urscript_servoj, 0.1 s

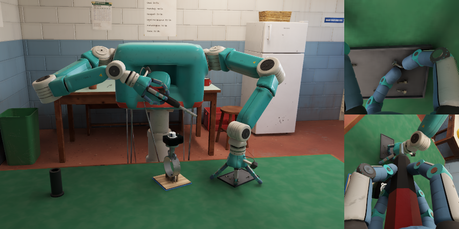R joints 56 47 -48 129 81 -48 80, 345 5 328, 6 86 -50, 99 1 13, 21, tips 0 -17 123, 18 0 122, 0 17 123, -16 0 123. L joints 77 50 -114 92 -95 44 44, 438 286 2, 1 1 -100, 96 -27 0, 8, tips 0 11 111, 95 0 110, 0 -10 111, -95 0 110. Torso joints 482. Base. Camera 1522 -62 587, -96 8 -27, 8 100 1
servoj([0.9837, 0.8268, -0.8410, 2.2599, 1.4083, -0.8314, 1.4030]) # right
rq_move(213) # right
set_thumb([0.000, -0.017, 0.123]) # right
set_index([0.018, 0.000, 0.122]) # right
set_middle([0.000, 0.017, 0.123]) # right
set_ring([-0.016, 0.000, 0.123]) # right
servoj([1.3463, 0.8745, -1.9963, 1.5991, -1.6525, 0.7665, 0.7640]) # left
rq_move(239) # left
set_thumb([0.000, 0.011, 0.111]) # left
set_index([0.095, 0.000, 0.110]) # left
set_middle([0.000, -0.010, 0.111]) # left
set_ring([-0.095, 0.000, 0.110]) # left
set_torso([0.482])
set_base([0.000, 0.000, 0.0000])

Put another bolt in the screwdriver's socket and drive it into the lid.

servoj([0.9840, 0.8276, -0.8399, 2.2597, 1.4102, -0.8306, 1.4019]) # right
rq_move(243) # right
set_thumb([0.000, 0.004, 0.111]) # right
set_index([-0.012, -0.002, 0.102]) # right
set_middle([0.001, -0.013, 0.103]) # right
set_ring([0.014, -0.002, 0.102]) # right
servoj([1.3425, 0.8706, -1.9966, 1.5943, -1.6528, 0.7637, 0.7631]) # left
rq_move(223) # left
set_thumb([0.000, 0.015, 0.114]) # left
set_index([0.096, 0.000, 0.109]) # left
set_middle([0.000, -0.015, 0.114]) # left
set_ring([-0.096, 0.000, 0.109]) # left
